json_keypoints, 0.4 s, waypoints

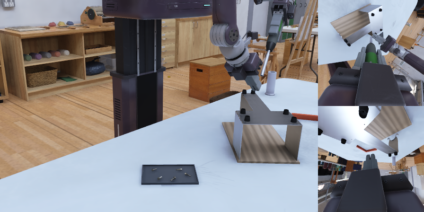R 430 -20 951, 15 65 -75, -98 -2 -21, 2. L 399 126 1093, 16 -64 -76, 19 -73 65, 32. Base. Camera 944 -971 1231, -67 67 -32, 71 71 1
{"right": {"points": [412.0, -97.8, 1040.5, 440.6, -19.9, 953.2, 419.5, -20.2, 948.6]}, "left": {"points": [380.3, 202.4, 1184.1, 404.0, 107.0, 1110.6, 394.1, 145.1, 1076.4]}, "base": [0.0, 0.0, 0.000]}

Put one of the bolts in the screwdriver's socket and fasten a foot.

{"right": {"points": [411.5, -97.4, 1040.8, 439.6, -19.2, 953.6, 420.0, -19.5, 949.4]}, "left": {"points": [383.1, 191.8, 1177.0, 406.3, 99.1, 1101.5, 398.6, 129.6, 1073.4]}, "base": [0.0, -0.1, 0.000]}
